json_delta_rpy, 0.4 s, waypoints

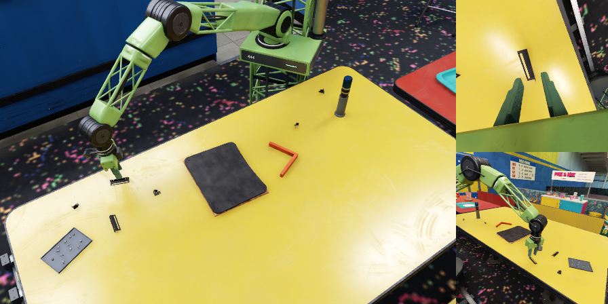R 1022 -282 802, -7 9 -99, -81 -58 0, 34. Base. Camera 1728 532 1971, -61 -29 -73, -41 91 -3

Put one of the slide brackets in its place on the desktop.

{"arm": {"position": {"x": 4.7, "y": -2.6, "z": -3.8}, "rotation": {"roll": 0.0, "pitch": -0.2, "yaw": -0.1}}, "base": {"forward": 0.1, "left": 0.0, "turn_left": 0.0}}
